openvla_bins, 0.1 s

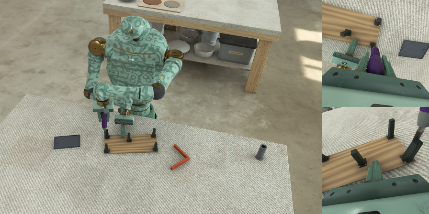R -229 169 1974, -7 95 -32, -100 -7 -1, 0. L -320 70 1862, -6 77 64, -99 2 -12, 35. Base. Camera 1441, 7 -76 -65

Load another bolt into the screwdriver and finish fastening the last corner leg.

128 128 128 128 128 128 1 128 128 128 128 128 128 58 128 128 128
